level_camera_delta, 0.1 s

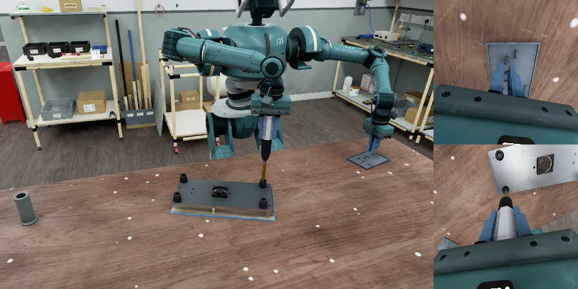R 158 424 877, 0 100 0, -100 0 6, 29. L 642 622 1150, 1 100 0, 29 0 -96, 9. Base. Camera 656, 0 47 89, 100 -1 0

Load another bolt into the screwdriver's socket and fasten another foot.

R500504500500500500471 L501500500500500500501
